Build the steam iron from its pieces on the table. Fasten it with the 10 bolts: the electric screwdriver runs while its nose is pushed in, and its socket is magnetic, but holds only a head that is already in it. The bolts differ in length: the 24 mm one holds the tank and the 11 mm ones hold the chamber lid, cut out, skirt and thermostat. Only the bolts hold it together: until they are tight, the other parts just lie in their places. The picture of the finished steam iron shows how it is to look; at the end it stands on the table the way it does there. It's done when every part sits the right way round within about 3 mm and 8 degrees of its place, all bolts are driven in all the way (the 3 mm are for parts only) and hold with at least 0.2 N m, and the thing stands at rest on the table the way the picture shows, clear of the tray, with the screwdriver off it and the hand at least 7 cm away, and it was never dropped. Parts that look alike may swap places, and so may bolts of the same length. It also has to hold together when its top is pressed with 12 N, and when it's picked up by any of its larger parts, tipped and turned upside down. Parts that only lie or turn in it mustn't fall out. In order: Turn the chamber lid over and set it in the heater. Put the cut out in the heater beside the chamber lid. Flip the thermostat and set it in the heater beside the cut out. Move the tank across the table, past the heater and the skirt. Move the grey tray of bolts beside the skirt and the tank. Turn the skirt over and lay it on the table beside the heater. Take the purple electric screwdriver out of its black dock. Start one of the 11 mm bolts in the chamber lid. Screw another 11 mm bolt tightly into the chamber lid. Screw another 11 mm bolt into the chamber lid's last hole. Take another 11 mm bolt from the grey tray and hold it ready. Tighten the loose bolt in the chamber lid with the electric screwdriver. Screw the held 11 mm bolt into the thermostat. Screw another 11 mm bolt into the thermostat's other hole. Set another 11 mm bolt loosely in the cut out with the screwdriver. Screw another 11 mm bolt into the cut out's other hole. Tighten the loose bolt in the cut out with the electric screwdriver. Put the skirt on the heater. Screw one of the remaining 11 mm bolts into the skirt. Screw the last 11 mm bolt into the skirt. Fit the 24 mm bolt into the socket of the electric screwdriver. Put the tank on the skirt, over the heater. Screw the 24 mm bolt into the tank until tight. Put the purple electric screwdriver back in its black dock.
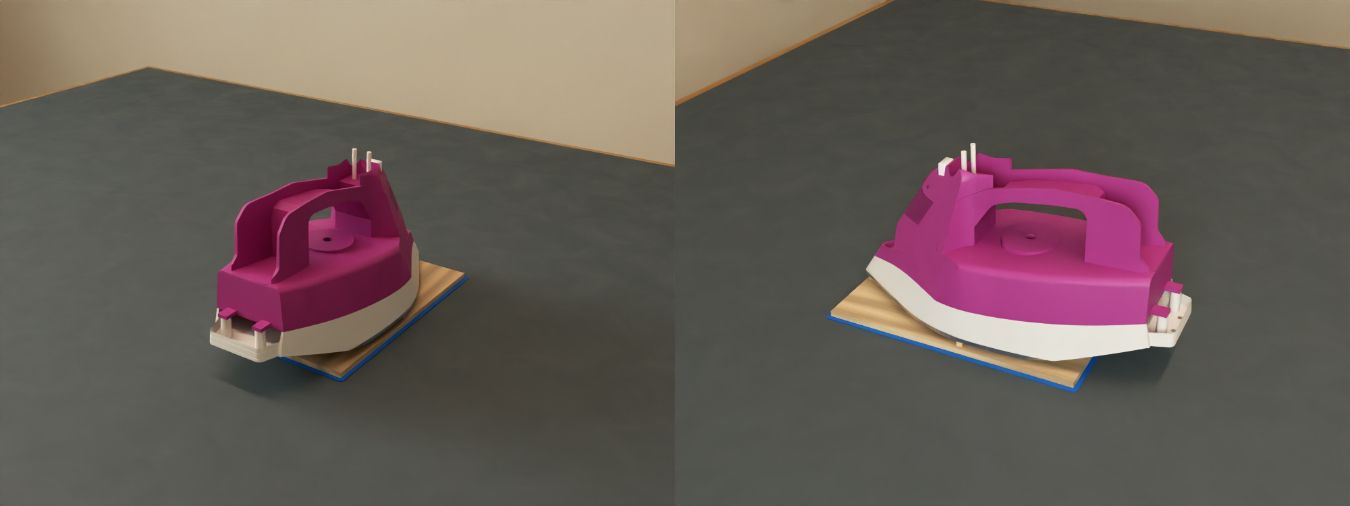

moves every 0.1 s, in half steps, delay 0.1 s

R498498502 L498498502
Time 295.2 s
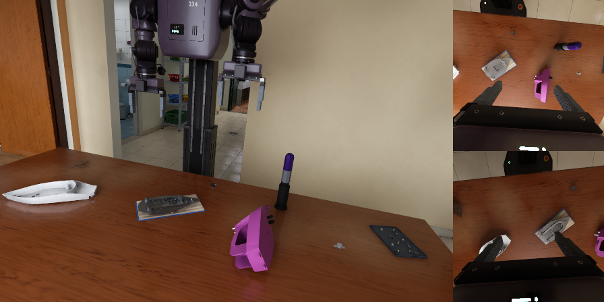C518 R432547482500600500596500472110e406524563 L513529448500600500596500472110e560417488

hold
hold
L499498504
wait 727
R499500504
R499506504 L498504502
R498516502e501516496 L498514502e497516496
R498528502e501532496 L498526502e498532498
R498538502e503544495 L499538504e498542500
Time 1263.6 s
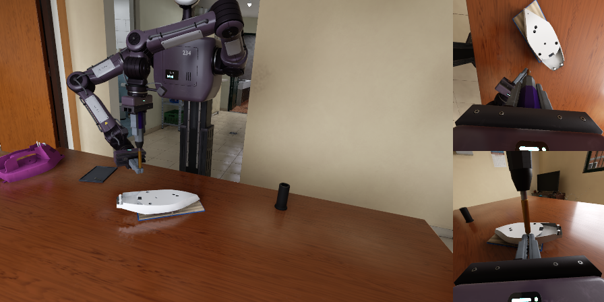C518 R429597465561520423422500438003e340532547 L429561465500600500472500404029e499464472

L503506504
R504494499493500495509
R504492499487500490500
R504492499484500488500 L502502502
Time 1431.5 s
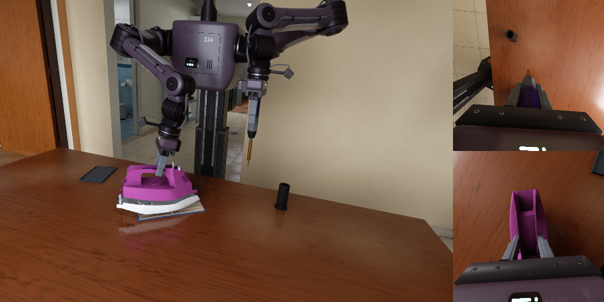C518 R451587444477597491464500593036e414485489 L525539447500600500472500404029e584454488

R501500494
R498498500
R495498505e496494501
R493498509 Le497500496
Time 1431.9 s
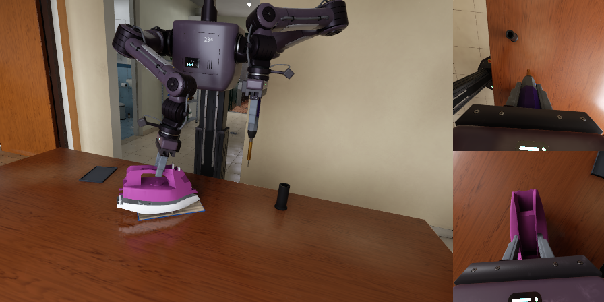C518 R451587443476597491464499593036e416486489 L525539447500600500472500404029e584454488

R493500507
R496500503
R499498496
R501498492
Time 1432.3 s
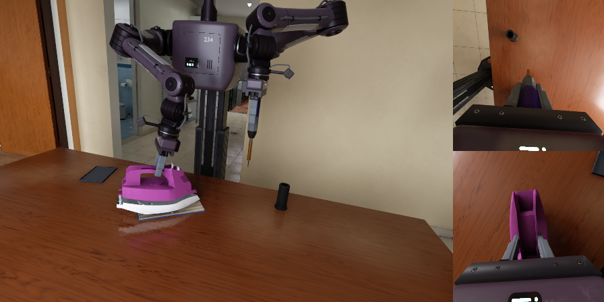C518 R450587444477597491464500593036e414485489 L525539447500600500472500404029e585454488

R503498494
R502498500
R501498506
R501498510
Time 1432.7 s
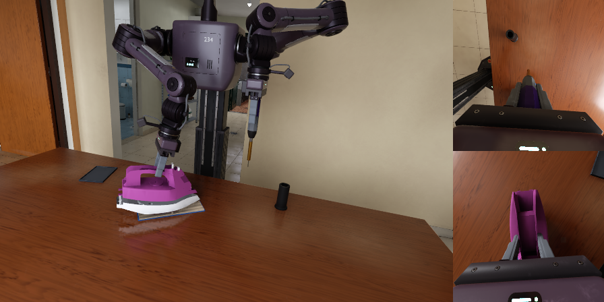C518 R451587443476597492464499593036e416486489 L525539447500600500472500404029e584454488

R501500510
R503500504
R504502499
R504502497
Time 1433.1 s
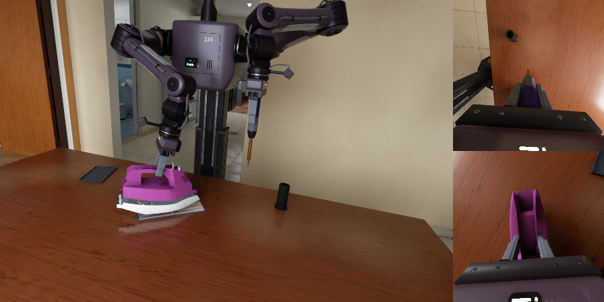C518 R451587444476597491464500593036e415486489 L525539447500600500472500404029e584454488

R504508497
R502518502e510508501
R501524504 Le496498497
hold
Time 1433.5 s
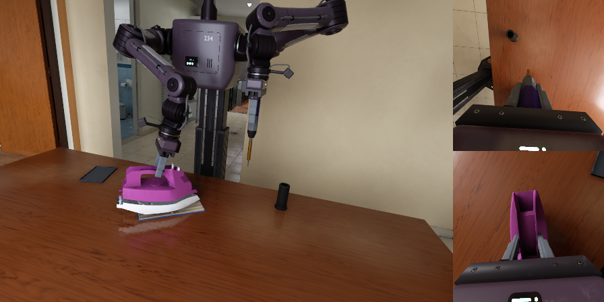C518 R450588443475597491464499593036e416486489 L525539447500600499472500404029e584453488

R509520507
R515514508
hold
hold
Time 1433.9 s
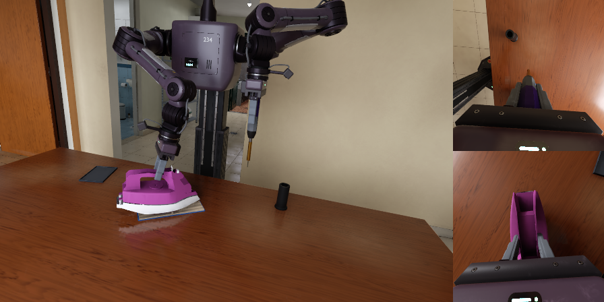C518 R450591444474596491464500593036e417488489 L525539447500600500472500404029e584454488

hold
hold
hold
hold
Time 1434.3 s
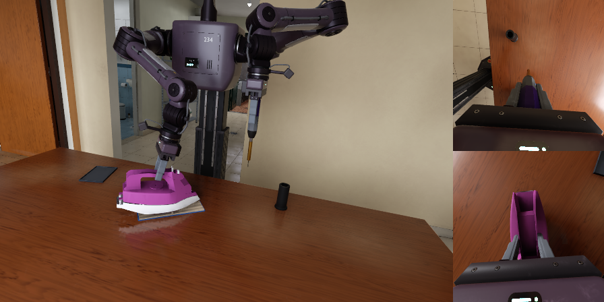C518 R450591444474596490464500593036e417488489 L525539447500600500472500404029e585454488

hold
hold
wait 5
R504498503500500498500
R502498502497500504500
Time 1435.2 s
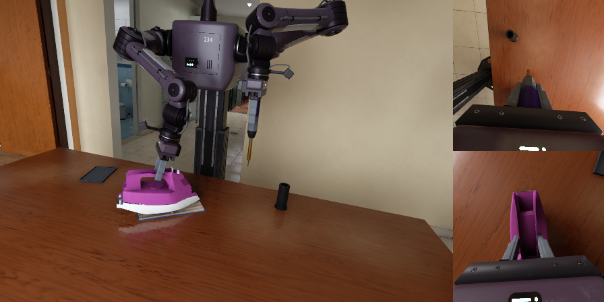C518 R450591444474596490464500593036e417488489 L525539447500600500472500404029e585454488

R502498500495500509500
R506500497
R505502495
R502502500
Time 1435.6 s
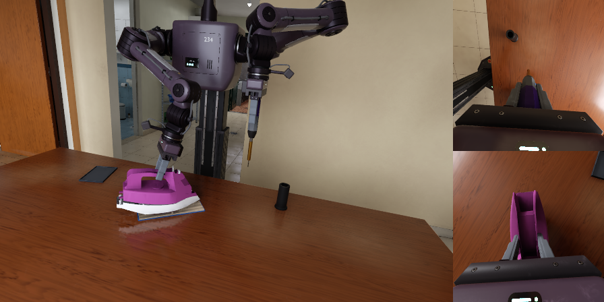C518 R451590444470595490464499593036e420488489 L525539448500600500472500404029e585454488

R499502506
R497502510e496496501
R497502510
R499502504
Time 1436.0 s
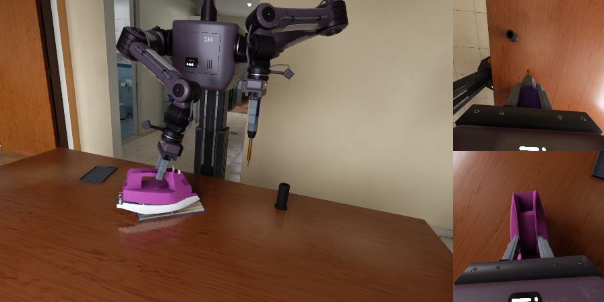C518 R451590444471595488464500593036e419487489 L525539447500600500472500404029e584453488

R500502498
R503500494
R503500492
R500500498
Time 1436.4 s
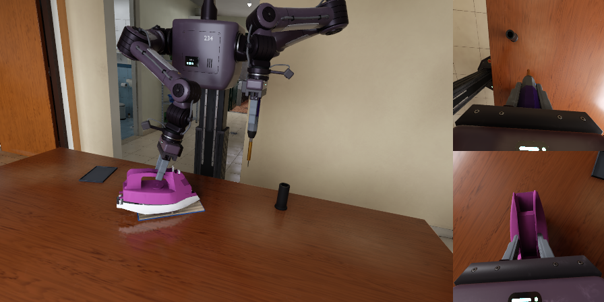C518 R451590444471595490464499593036e420487489 L525539447500600500472500404029e584453488

R497500504
R493500509
R493502509
R494500503
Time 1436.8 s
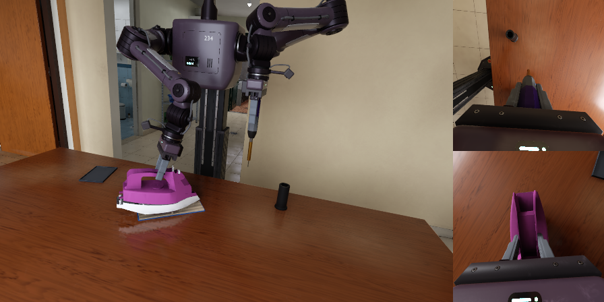C518 R451590444471595489464500593036e419487489 L525539447500600500472500404029e584453488

R497500496
R501500492
R501498492
R498498498
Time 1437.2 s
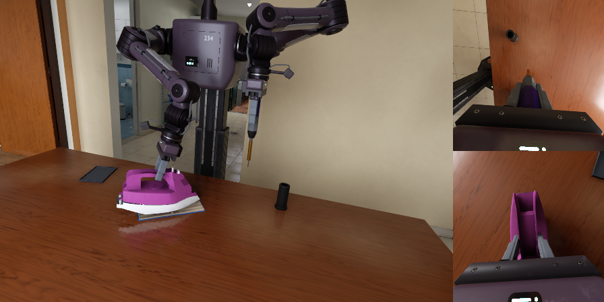C518 R451591443471595490463499593036e420487489 L525539447500600500472500404029e584453488

R495498505
R491498507494502501500
R493498509
R499498504
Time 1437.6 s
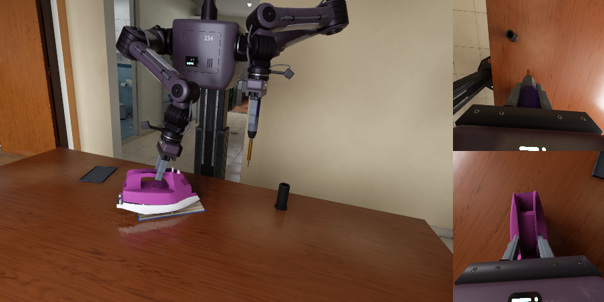C518 R450591444471595489464500593036e418487489 L525539447500600500472500404029e584453488

R504498497
R507498495
R507500495
R506500499
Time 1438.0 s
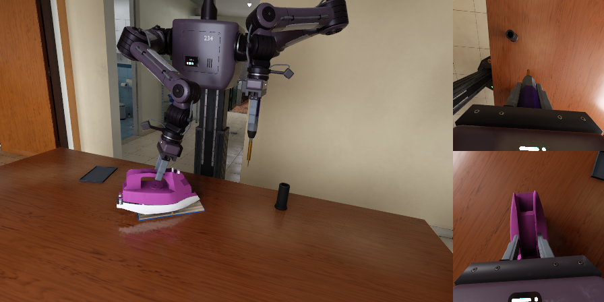C518 R451590444470595489464499593036e420488489 L525539447500600500472500404029e584453488

R503502506
R501502508
hold
R503504504
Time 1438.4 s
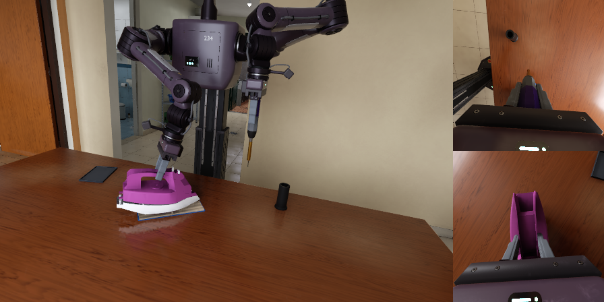C518 R451590444470595488464500593036e420487489 L525539447500600500472500404029e584453487

R504504501
hold
hold
hold
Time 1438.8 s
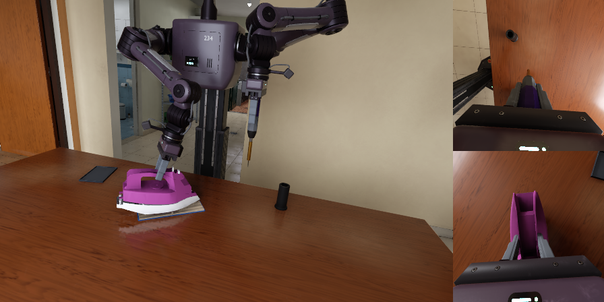C518 R451590444470595489464500593036e420488489 L525539447500600500472500404029e584453488

R502504502
hold
hold
hold
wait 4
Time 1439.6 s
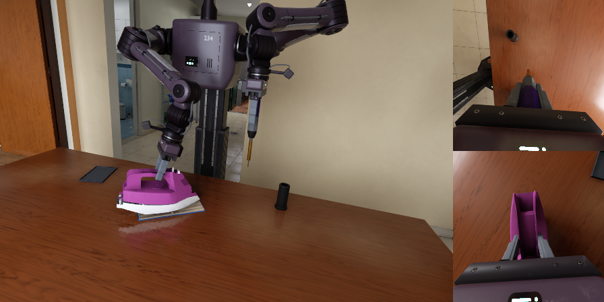C518 R451591444470595489464500593036e420488489 L525539447500600500472500404029e584453488

hold
hold
hold
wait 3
R503502506496502503500
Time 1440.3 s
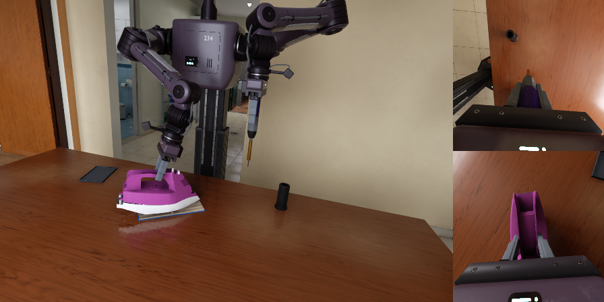C518 R450591444470595489464499593036e420488489 L525539447500600500472500404029e584453488

R503504508
R503508508498500502500
R503510506
R505510505
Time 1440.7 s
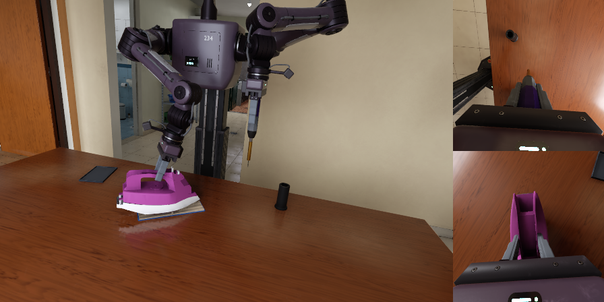C518 R450591444468594488464500593036e421488489 L525539447500600500472500404029e584453488

R505512505
R505514505
hold
R507514507
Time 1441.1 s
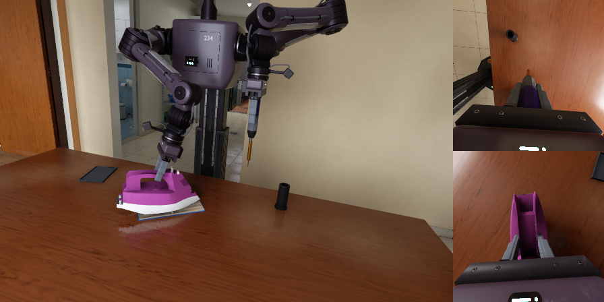C518 R450591444468594487463500593036e421488489 L525539448500600500472500404029e584453487

hold
hold
hold
hold
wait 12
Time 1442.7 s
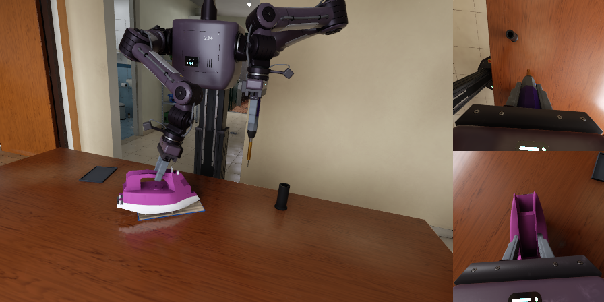C518 R450591444467594487463500593036e421488489 L525539447500600500472500404029e584453487

hold
R507512505500502500500
R506504503499502506500
R504500501499502508500
R503500504
R501500508
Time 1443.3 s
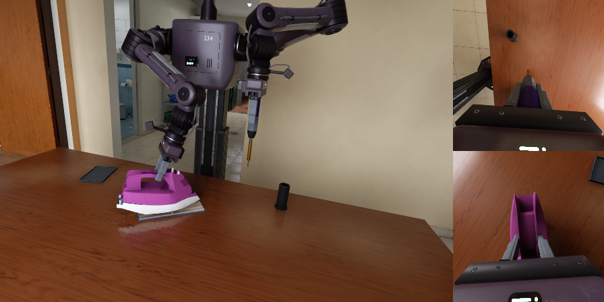C518 R450591444464592487464499593036e424489489 L525539447500600500472500404029e584453488

R499502510
R500502512
hold
R502500512500500502500
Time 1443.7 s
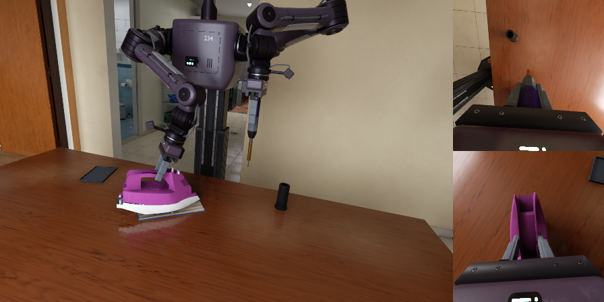C518 R450591444464592486464500593036e423488489 L525539447500600500472500404029e584453488

R505500507
R507502505
R508502503
R508502501
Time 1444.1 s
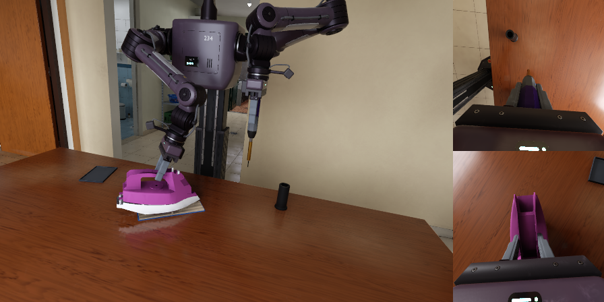C518 R450591444463592486464500593036e424489489 L525539447500600500472500404029e585453488

R508502499
R508502499
R508502499
hold
